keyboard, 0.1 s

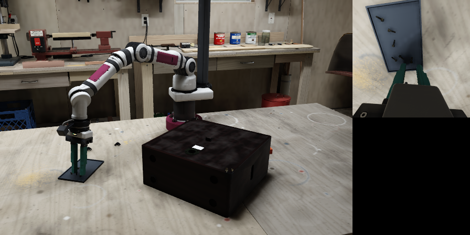R -325 522 926, -8 99 -15, 90 0 -43, 24. Camera 553, 0 34 94, 100 0 0

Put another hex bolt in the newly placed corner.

> x13
